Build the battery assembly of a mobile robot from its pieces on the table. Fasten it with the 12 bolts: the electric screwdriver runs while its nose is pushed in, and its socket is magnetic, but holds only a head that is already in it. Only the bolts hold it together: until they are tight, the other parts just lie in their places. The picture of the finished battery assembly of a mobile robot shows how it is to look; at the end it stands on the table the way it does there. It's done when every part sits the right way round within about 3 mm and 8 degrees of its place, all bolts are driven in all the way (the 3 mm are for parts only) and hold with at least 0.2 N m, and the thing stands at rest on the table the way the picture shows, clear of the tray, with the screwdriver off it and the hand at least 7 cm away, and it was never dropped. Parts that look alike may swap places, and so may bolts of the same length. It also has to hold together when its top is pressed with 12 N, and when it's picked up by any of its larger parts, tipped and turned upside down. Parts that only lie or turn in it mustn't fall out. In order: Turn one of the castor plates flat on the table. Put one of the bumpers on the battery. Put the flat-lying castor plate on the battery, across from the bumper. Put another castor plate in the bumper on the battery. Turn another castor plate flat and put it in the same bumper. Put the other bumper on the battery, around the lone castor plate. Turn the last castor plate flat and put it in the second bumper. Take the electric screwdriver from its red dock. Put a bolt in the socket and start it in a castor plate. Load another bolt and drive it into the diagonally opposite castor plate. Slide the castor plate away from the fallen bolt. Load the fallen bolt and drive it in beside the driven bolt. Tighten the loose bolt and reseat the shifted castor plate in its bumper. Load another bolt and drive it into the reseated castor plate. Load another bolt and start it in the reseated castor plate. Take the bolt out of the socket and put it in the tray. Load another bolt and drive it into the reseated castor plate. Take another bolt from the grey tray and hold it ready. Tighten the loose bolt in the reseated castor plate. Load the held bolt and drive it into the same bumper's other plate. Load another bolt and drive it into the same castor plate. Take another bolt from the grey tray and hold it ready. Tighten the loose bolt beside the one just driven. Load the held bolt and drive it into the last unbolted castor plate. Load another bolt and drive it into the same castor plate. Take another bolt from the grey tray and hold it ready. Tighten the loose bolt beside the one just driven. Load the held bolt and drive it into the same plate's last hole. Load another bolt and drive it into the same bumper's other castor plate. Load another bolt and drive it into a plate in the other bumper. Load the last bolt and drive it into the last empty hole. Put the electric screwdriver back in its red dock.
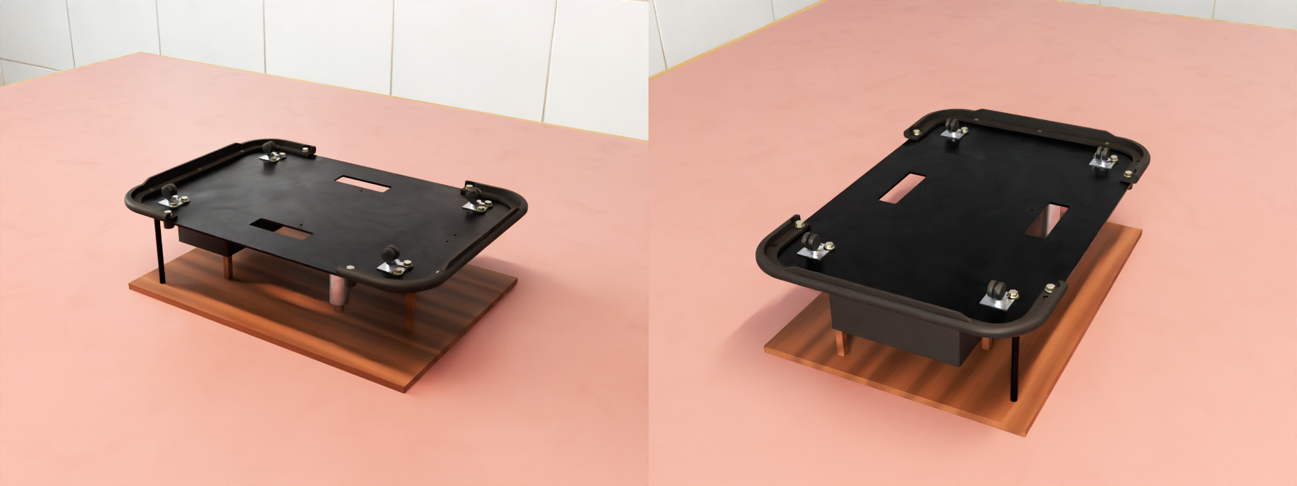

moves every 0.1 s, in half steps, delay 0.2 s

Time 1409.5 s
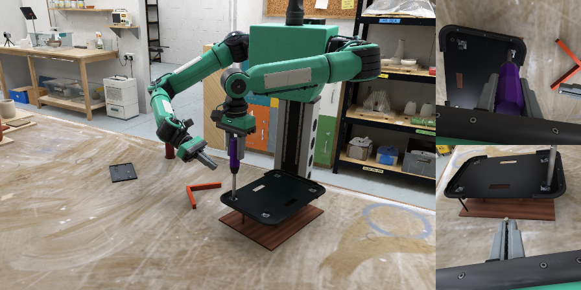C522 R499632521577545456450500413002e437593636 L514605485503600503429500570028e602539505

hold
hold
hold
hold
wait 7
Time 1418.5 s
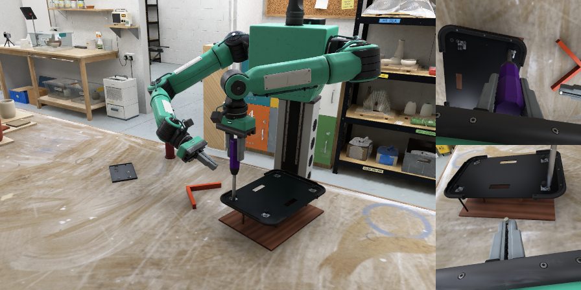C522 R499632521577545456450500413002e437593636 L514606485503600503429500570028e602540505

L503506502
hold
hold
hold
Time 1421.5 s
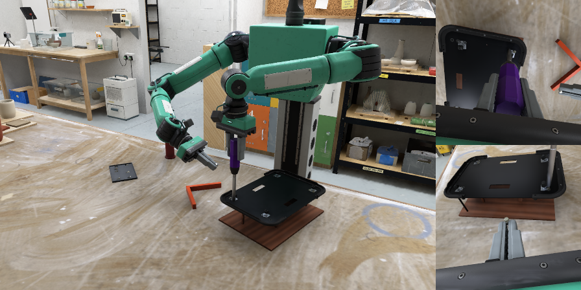C522 R499632521577545456450500413002e437593636 L514606485503600503429500570028e603539505

L503484502
L505482504
L503486502
L500486500
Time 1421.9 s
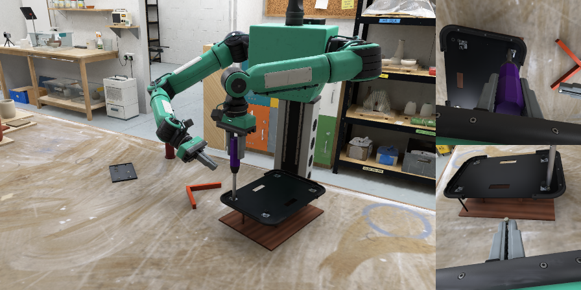C522 R499632521577545456450500413002e437593636 L514604485503600503429501570028e603538505

L499486502
L499488504
L500488507
R503498502 L498488509
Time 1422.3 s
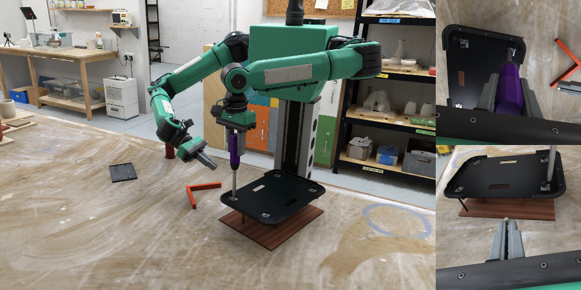C522 R499632521577545456450500413002e437593636 L514602485503600503429501570028e603537505

L498488509
L500488507
L500488507
L498488509
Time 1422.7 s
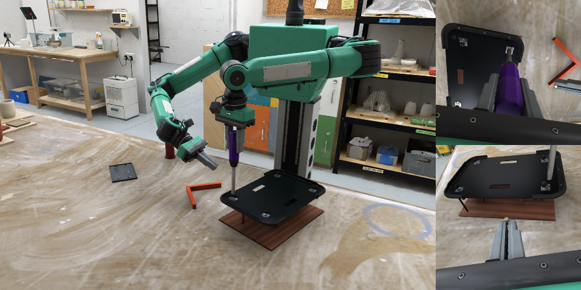C522 R499632521577545456450500413002e437593636 L513600487503600503429501570028e602536506

L498488509
L498488509
L500492507
hold
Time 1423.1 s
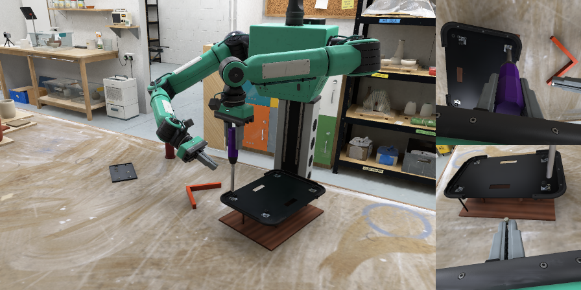C522 R499632521577545456450500413002e437593636 L512598488504600503429501570028e602535506

hold
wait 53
L502498501500504500500
L502500501500510500500
L502504501500522500500
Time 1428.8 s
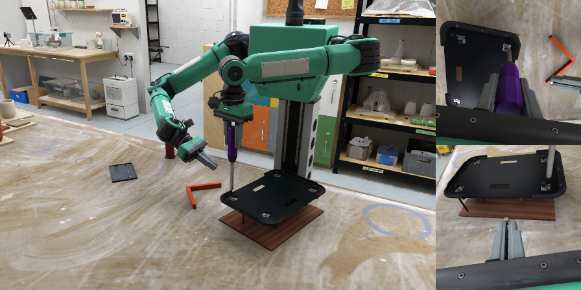C522 R499632521577545456450500413002e437593636 L512598489503600503429501570028e602535506

L500508500500538500500
L500512500500544500500
L500516500499542502500
L500516500499530502500
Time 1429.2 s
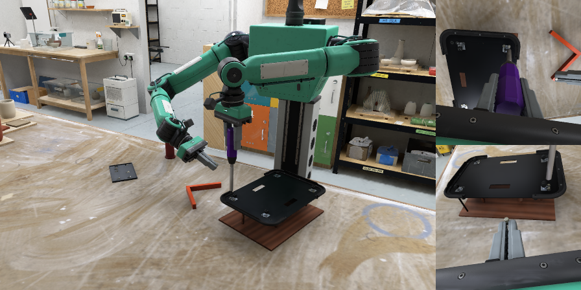C522 R499632521577545456450500413002e437593636 L512599488504600502442501581028e601536506

L502514501500516500500
L504510501500508500500
L504504501
L503500500
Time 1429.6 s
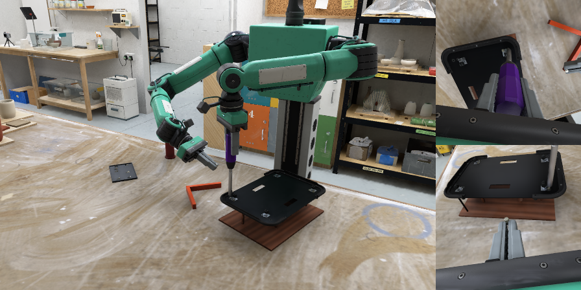C522 R499632521577545456450500413002e437593636 L511603488504600501462501592028e600539506

L502500501
L503498500
L504496498500498500500
L504496501500494500500
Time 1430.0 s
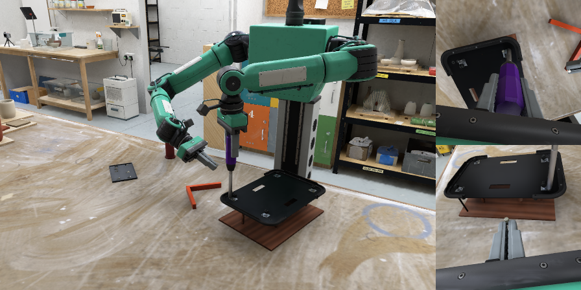C522 R499632521577545456450500413002e437593636 L511605488504600501463501593028e600539506

L504498505500492500500
L502498507500492500500
L500496503500494500500
L503496500
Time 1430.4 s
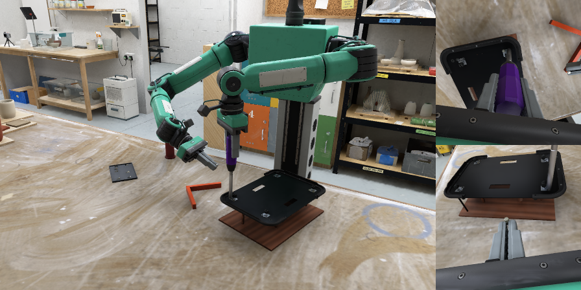C522 R499632521577545456450500413002e437593636 L512605488504600501460501592028e600539506

L504498498502506501500
L503498500500514500500e494498501
Re501500496 L501496506500518500500
L501496506500512500500e492500504
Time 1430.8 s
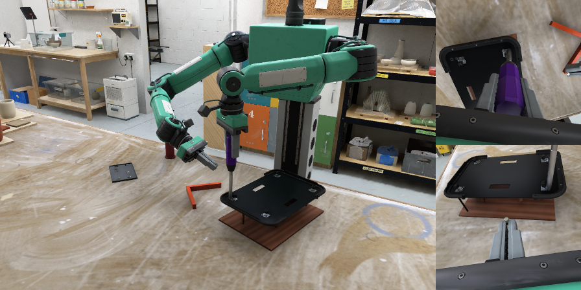C522 R499632521577545456450500413002e437593636 L512605488504600501459500591028e600540506

L502500501500498500500
L502498497500490500500
L504502498
hold
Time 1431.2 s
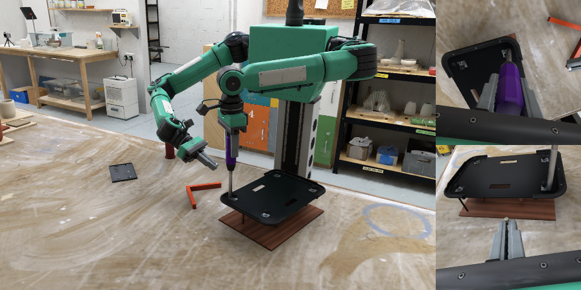C522 R499632521577545456450500413002e437593636 L511605488504600501466501594028e600539506

hold
hold
hold
hold
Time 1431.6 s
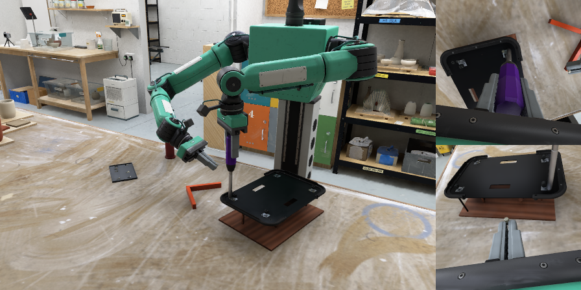C522 R499632521577545456450500413002e437593636 L511605488504600501463500593028e600539506

hold
hold
hold
hold
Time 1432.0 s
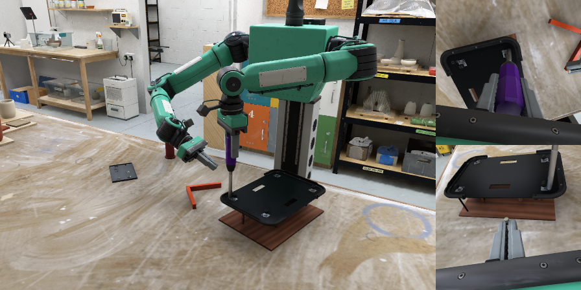C522 R499632521577545456450500413002e437593636 L511605488504600501463500593028e600539506

hold
hold
hold
hold
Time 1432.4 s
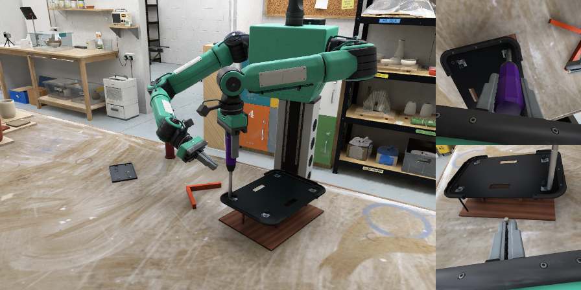C522 R499632521577545456450500413002e437593636 L511605488504600502463500593028e600539506

hold
hold
hold
hold
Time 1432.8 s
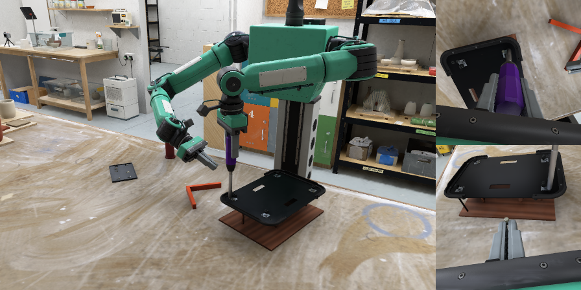C522 R499632521577545456450500413002e437593636 L511605488504600502463500593028e600539506

hold
hold
hold
hold
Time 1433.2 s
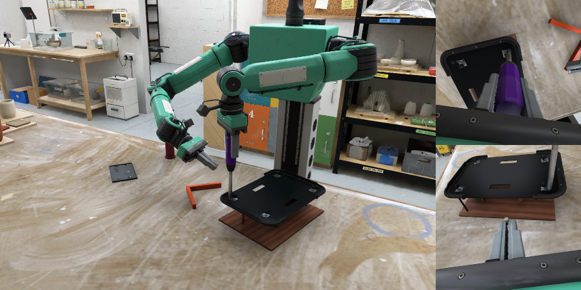C522 R499632521577545456450500413002e437593636 L511605488504600501463500593028e600539506

hold
hold
L503500500
L506498499
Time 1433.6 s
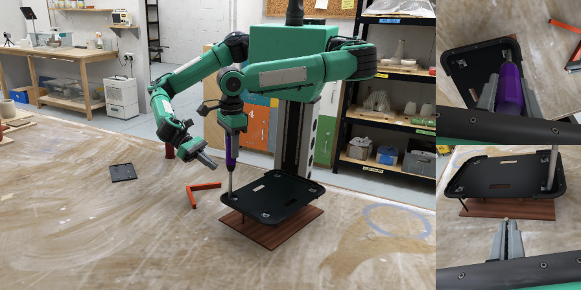C522 R499632521577545456450500413002e437593636 L511605488504600501463500593028e600539506

L506496499
L506496499
hold
L506496502
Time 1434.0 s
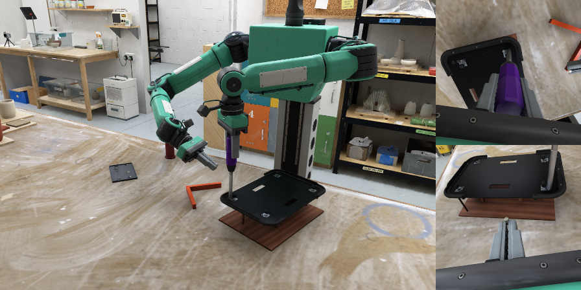C522 R499632521577545456450500413002e437593636 L512605487504600502463500593028e600539506

L503496502
L500498503
L500498503500496500500
L502498501500490500500
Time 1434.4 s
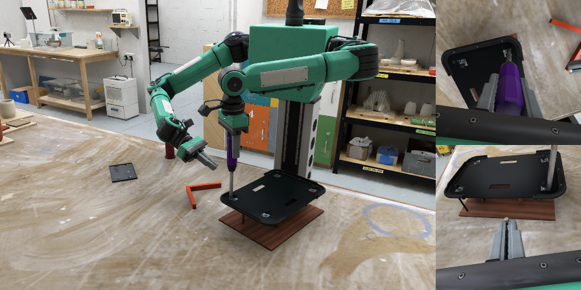C522 R499632521577545456450500413002e437593636 L512605487504600501463500593028e601539506

L502498504500482500500
L502500507500478500500
L502500504500478500500
L501500498500484500500
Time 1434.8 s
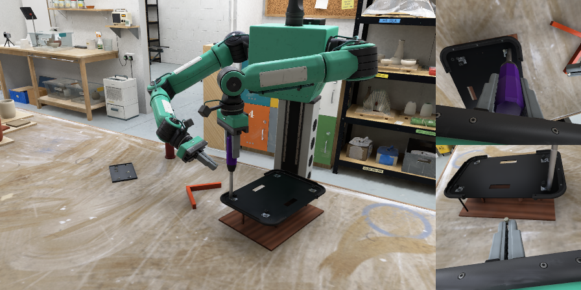C522 R499632521577545456450500413002e437593636 L512605488504600501456501590028e600539506

L502500497500506500500
L502500497500530500500
L502500501500552500500
L499500504500554500500
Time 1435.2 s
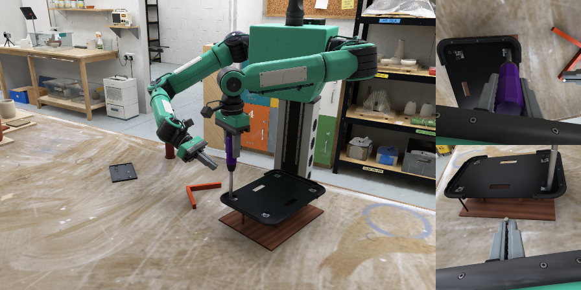C522 R499632521577545456450500413002e437593636 L512605488504600502449500586028e600539506

L502496501499514502500
L503496500499474502500
L503498500499474502500
hold
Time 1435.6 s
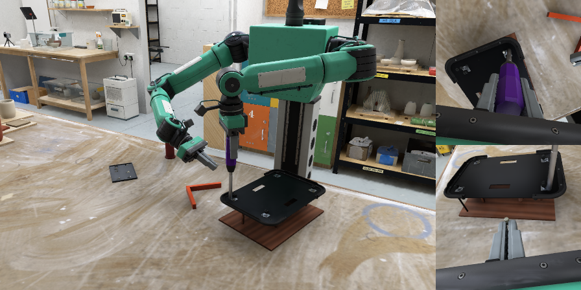C522 R499632521577545456450500413002e437593636 L511605488505600501474501597028e600539506

L502500501499498502500
hold
hold
hold
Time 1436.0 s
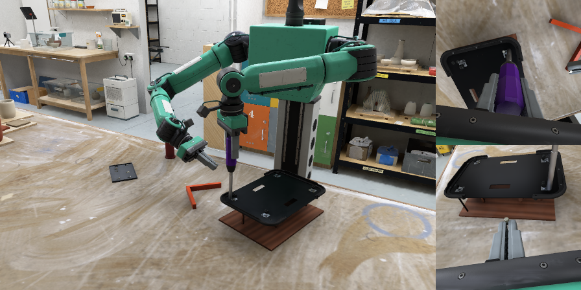C522 R499632521577545456450500413002e437593636 L511605488504600501463500593028e600540506

hold
hold
hold
hold
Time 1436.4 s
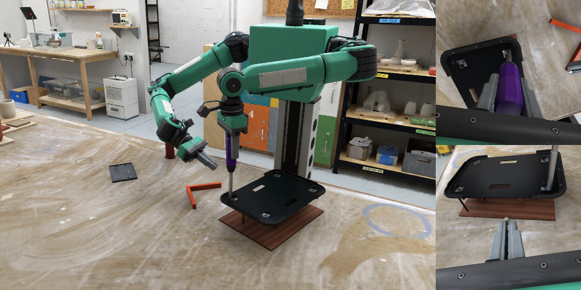C522 R499632521577545456450500413002e437593636 L511605488504600501463500593028e600540506

hold
hold
hold
hold
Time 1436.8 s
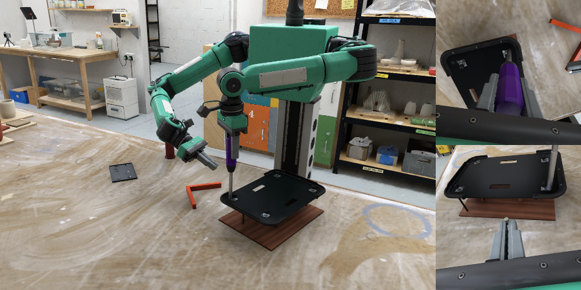C522 R499632521577545456450500413002e437593636 L511605488504600501463500593028e600540506

hold
hold
hold
hold
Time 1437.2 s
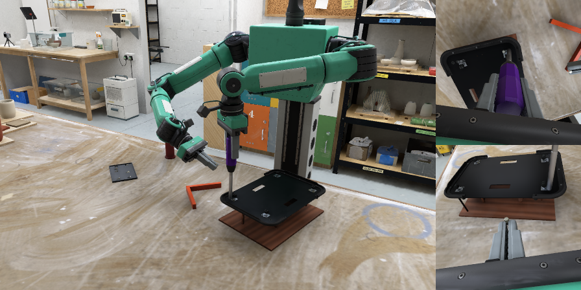C522 R499632521577545456450500413002e437593636 L511605488504600501463500593028e600540506

hold
hold
hold
hold
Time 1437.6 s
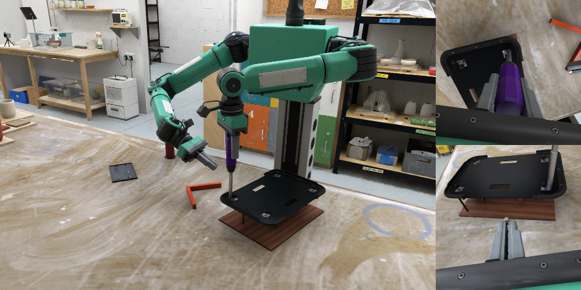C522 R499632521577545456450500413002e437593636 L511605488504600501463500593028e600540506

hold
hold
hold
L502504501
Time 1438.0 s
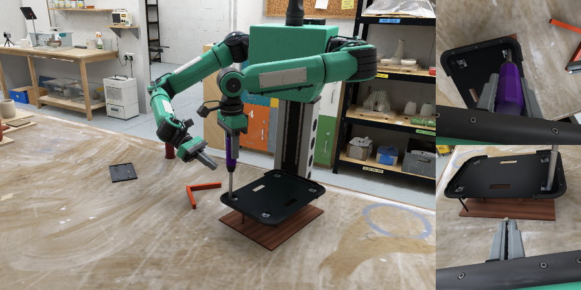C522 R499632521577545456450500413002e437593636 L511605488504600501463500593028e600540506

L502506501
L502506501
L502506501
L502508501
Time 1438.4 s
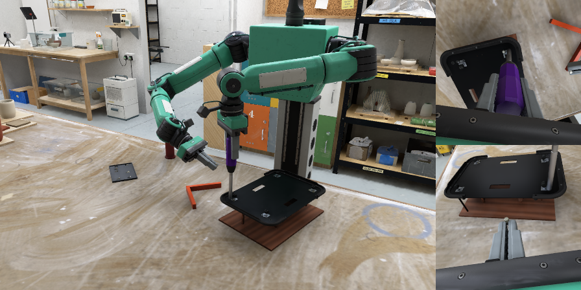C522 R499632521577545456450500413002e437593636 L511606488504600501463500593028e600540506

hold
L500506500500500500500
hold
L503506500
